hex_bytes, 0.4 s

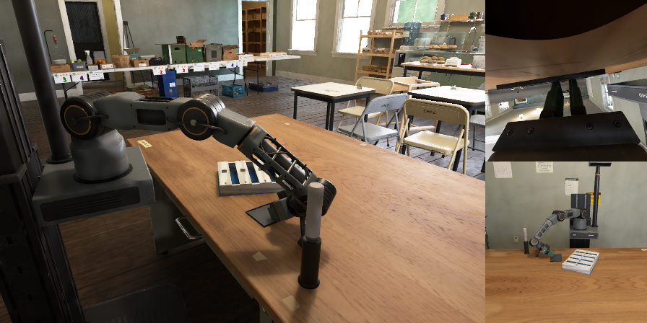R 88 487 800, -46 60 65, -82 0 -58, 13. Base. Camera 514, -1 38 93, 100 2 0

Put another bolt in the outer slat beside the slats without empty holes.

8197FF814800800800FEB800800800
